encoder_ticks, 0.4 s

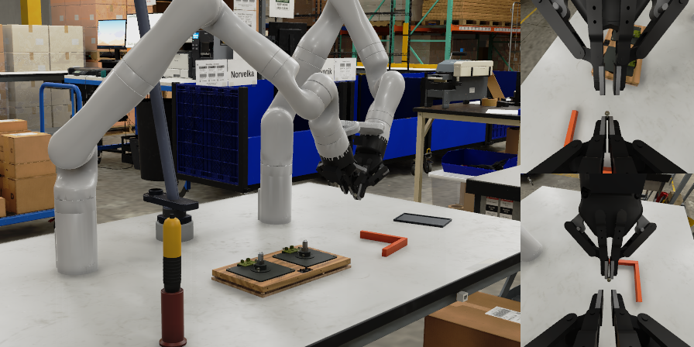R joints 44 43 6 85 -59 49 -76, 408 219 933, -18 64 -75, 96 27 1, 11. L joints -45 25 -26 127 -40 41 129, 394 286 910, 15 -57 -81, -97 -26 0, 2. Camera 1469 -1156 1275, -69 70 -18, 71 71 1
2552,2532,2111,3016,1378,2606,1186,11,1537,2337,1749,3497,1595,2513,3511,2

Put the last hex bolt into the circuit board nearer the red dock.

2560,2555,2102,3006,1361,2585,1186,11,1537,2337,1749,3497,1595,2513,3511,0
